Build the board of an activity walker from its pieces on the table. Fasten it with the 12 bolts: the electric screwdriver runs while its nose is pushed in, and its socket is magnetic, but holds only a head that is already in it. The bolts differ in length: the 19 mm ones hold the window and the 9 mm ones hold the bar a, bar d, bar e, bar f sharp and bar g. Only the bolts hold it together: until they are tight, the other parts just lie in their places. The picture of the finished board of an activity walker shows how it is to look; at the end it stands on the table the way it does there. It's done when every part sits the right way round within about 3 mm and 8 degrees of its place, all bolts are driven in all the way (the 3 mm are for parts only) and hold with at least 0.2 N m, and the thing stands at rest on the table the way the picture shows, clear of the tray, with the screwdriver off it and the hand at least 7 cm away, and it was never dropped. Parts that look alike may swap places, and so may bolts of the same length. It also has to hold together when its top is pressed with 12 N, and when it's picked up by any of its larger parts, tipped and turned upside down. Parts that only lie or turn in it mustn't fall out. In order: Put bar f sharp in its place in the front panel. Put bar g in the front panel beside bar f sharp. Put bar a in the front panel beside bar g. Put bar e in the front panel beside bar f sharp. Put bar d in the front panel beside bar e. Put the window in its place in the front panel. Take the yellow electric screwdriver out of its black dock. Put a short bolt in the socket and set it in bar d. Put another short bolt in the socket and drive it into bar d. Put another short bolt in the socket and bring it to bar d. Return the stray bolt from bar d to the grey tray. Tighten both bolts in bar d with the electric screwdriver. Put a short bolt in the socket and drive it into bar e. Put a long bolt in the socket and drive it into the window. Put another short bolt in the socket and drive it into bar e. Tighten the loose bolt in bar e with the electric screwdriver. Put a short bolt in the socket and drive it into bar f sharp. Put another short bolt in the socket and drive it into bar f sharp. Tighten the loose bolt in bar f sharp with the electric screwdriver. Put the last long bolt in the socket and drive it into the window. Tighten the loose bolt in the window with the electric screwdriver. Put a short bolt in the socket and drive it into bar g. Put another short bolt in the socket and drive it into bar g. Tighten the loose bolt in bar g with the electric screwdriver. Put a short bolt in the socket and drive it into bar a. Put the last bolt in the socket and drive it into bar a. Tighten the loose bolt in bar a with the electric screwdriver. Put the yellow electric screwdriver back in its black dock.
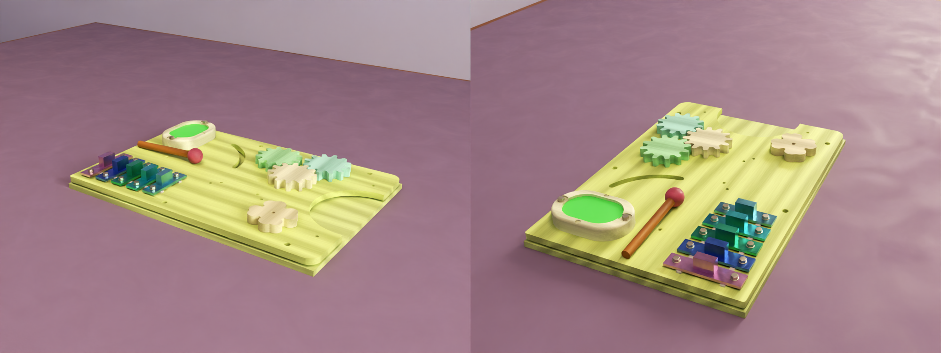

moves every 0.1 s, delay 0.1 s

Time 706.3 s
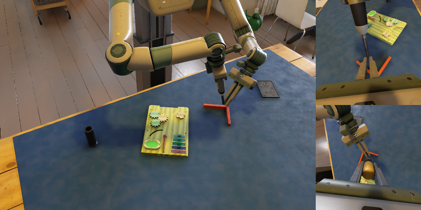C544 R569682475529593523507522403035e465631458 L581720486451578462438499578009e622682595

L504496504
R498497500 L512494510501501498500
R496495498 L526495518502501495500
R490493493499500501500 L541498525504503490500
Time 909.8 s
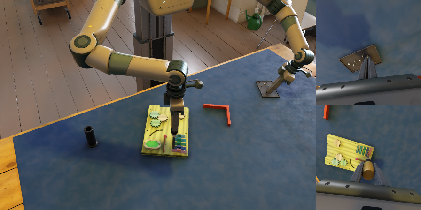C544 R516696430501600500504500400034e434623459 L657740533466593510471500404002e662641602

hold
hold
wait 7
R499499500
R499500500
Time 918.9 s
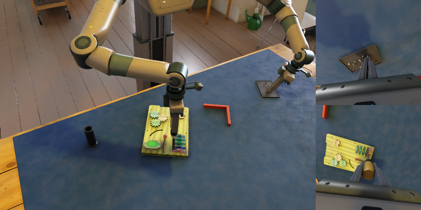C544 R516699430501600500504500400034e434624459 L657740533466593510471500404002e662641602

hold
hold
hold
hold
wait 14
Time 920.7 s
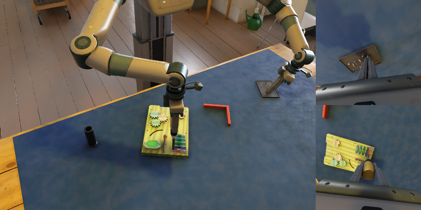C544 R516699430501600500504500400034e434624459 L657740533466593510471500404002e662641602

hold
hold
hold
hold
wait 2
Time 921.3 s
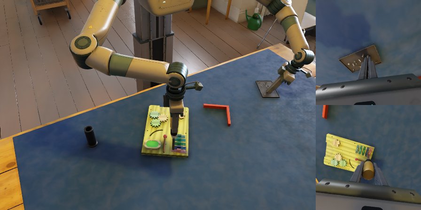C544 R516699430501600500504500400034e434624459 L657740533466593510471500404002e662641602

hold
hold
hold
hold
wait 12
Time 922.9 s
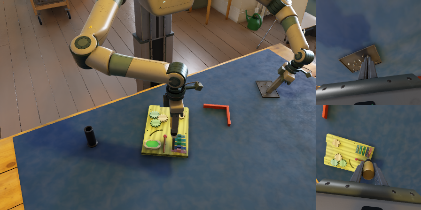C544 R516699430501600500504500400034e434624459 L657740533466593510471500404002e662641602

hold
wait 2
R500498500
hold
hold
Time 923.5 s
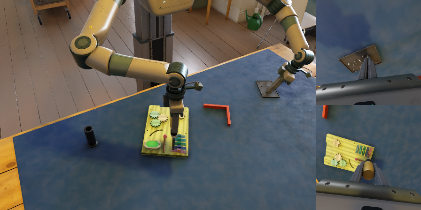C544 R516699430501600500504500400034e434624459 L657740533466593510471500404002e662641602

R499498500
R499498499
hold
R499498498
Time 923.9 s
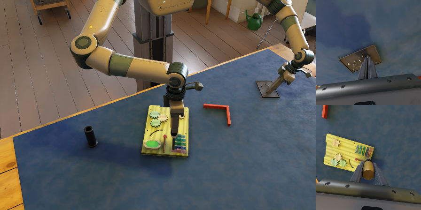C544 R516699430501600500504500400034e434624459 L657740533466593510471500404002e662641602

hold
R499499499
R500500500
hold
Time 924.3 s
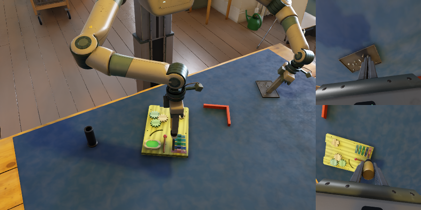C544 R516699429501600500504500400034e435624459 L657740533466593511471500404002e662641602

R500500501
hold
R500499502
hold
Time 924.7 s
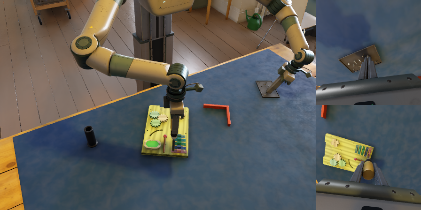C544 R516699429501600500504500400034e435625459 L657740533466593511471500404002e662641602

R499499501
hold
R500499500
R500500501
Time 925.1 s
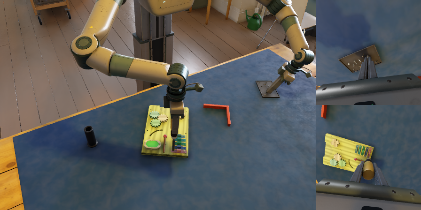C544 R516699429501600500504500400034e435625459 L657740533466593510471500404002e662641602

hold
R499498501
R499499501
hold
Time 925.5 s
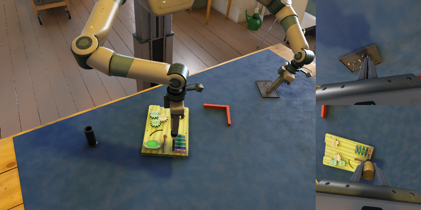C544 R516699429501600500504500400034e435625459 L657740533466593510471500404002e662641602

hold
hold
hold
hold
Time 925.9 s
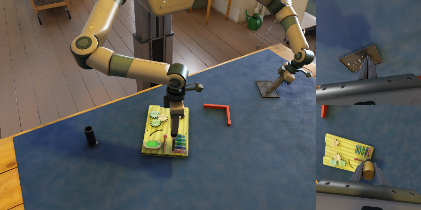C544 R516699429501600500504500400034e435625459 L657740533466593510471500404002e662641602

hold
hold
hold
hold
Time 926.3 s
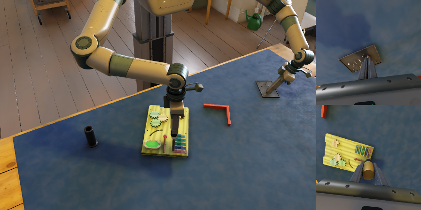C544 R516699429501600500504500400034e435625459 L657740533466593510471500404002e662641602

hold
hold
hold
R499500501
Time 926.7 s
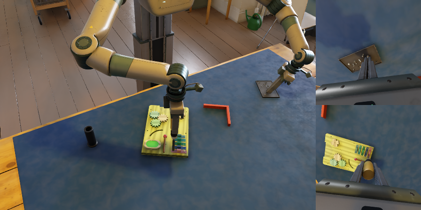C544 R516699429501600500504500400034e435625459 L657740533466593510471500404002e662641602

R499502501
R499504501
R499506501
R499506501
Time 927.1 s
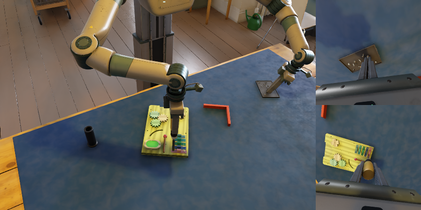C544 R516699429501600500504500400034e435625459 L657740533466593510471500404002e662641602

R499506501
hold
hold
R498504501
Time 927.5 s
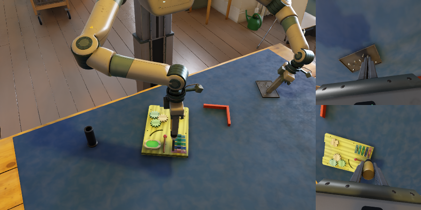C544 R516700429501600500504500400034e435625459 L657740533466593510471500404002e662641602

R499504501
hold
R499504502
hold
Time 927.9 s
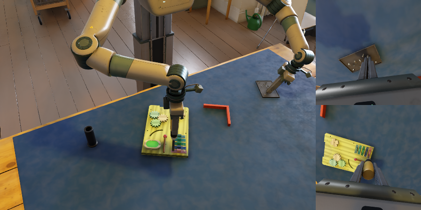C544 R516700429501600500504500400034e435625459 L657740533466593510471500404002e662641602

hold
R499503501
R499500501
R499497501
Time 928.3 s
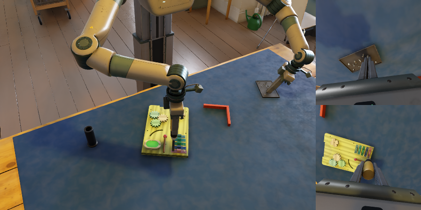C544 R516701429501600499504499400034e435625459 L657740533466593510471500404002e662641602

hold
hold
hold
hold
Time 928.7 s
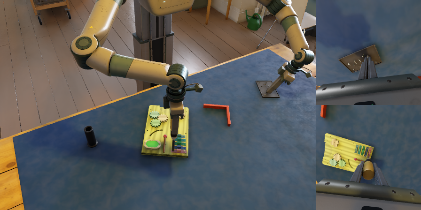C544 R516700429501600500504500400034e435625459 L657740533466593511471500404002e662641602

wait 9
R499502502
R499503502
R499504502
R499504501
hold
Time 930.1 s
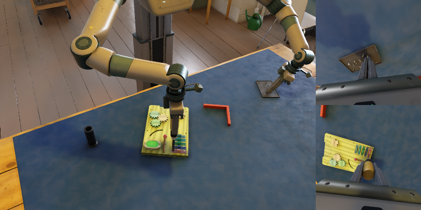C544 R515700429501600499504499400034e435625459 L657740533466593510471500404002e662641602

R499504501
hold
hold
R499504501
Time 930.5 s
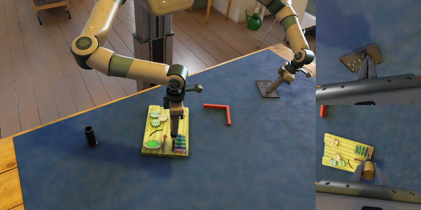C544 R515701429501600499504499400034e435625459 L657740533466593510471500404002e662641602

hold
hold
R499504502
hold
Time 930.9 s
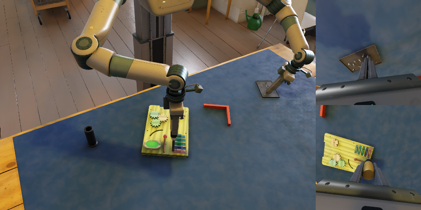C544 R515701429501600500504500400034e435625459 L657740533466593510471500404002e662641602

hold
R499504501
hold
hold
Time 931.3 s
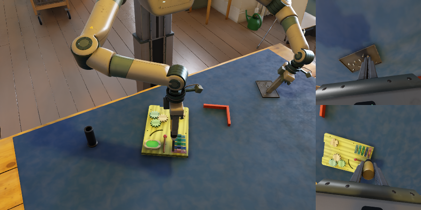C544 R516701429501600499504499400034e435626459 L657740533466593510471500404002e662641602

hold
R499504502
hold
R499505502
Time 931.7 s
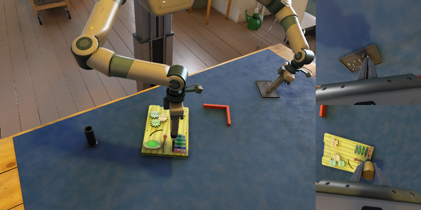C544 R516701429501600499504499400034e435626459 L657740533466593510471500404002e662641602

R499504501
hold
hold
hold
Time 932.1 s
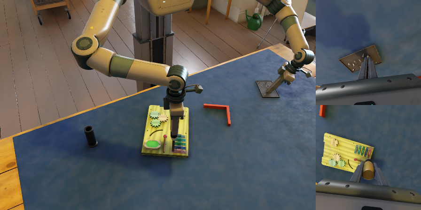C544 R516701429501600499504499400034e435626459 L657740533466593510471500404002e662641602

R499505501
hold
R499504502
hold
hold
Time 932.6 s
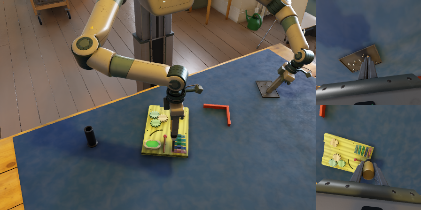C544 R516701429501600499504499400034e435626459 L657740533466593510471500404002e662641602

hold
hold
hold
hold
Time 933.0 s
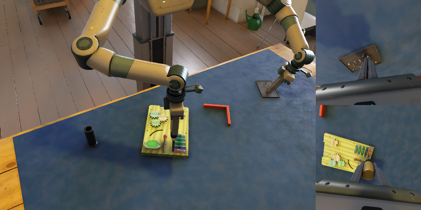C544 R516701429501600499504499400034e435626459 L657740533466593510471500404002e662641602

Re502514505
hold
hold
hold
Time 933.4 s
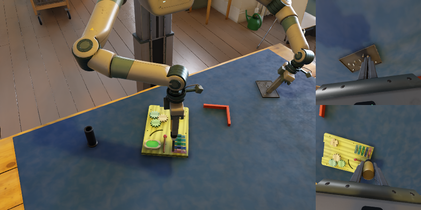C544 R516701429501600499504499400034e435628460 L657740533466593510471500404002e662641602

hold
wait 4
R499504501
R500501501501500500500
R502499501501500502500
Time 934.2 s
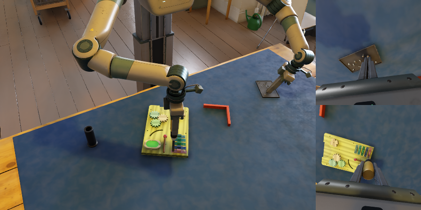C544 R516701429501600499504499400034e435629460 L657740533466593510471500404002e662641602

R506498501501500505500
R509499500501500508500
R513500500501500511500
R515502500501500512500
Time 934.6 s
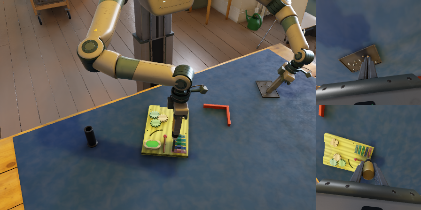C544 R518701429495600500504500400034e440628459 L657740533466593510471500404002e662641602

R516504500501500513500
R517505499502500514500
R517506499502500514500
R517506499502500514500
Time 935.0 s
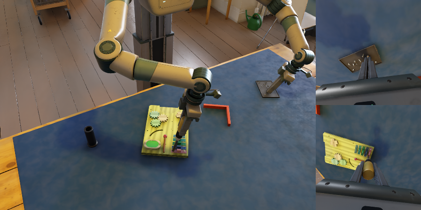C544 R524701428479598502504502400034e455628457 L657740533466593510471500404002e662641602

R516506500501500514500
R515506500501500513500e556496504
R514506500501500512500
R511505500501500510500e547493506
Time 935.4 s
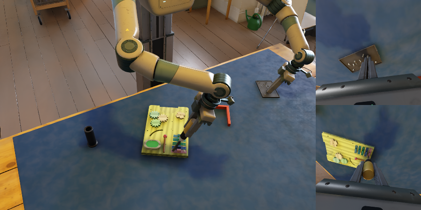C544 R529703428463593503503505400034e473627457 L657740533466593510471500404002e662641602

R508503500501500507500
R504500501501500504500
R501496501500500502500
R499491501e507491498
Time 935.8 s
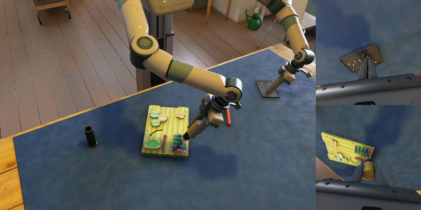C544 R533704428455589504503506400034e486625459 L657740533466593510471500404002e662641602

R499486501
R499481501500501498500e498483494
R497479501500500491500
R494477500499500482500
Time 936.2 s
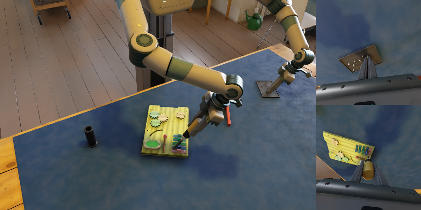C544 R533700428456590504503505400034e485622457 L657740533466593510471500404002e662641602

R490481500498500473500
R488486501498501469500
R488493501498501470500
R490498501498501475500
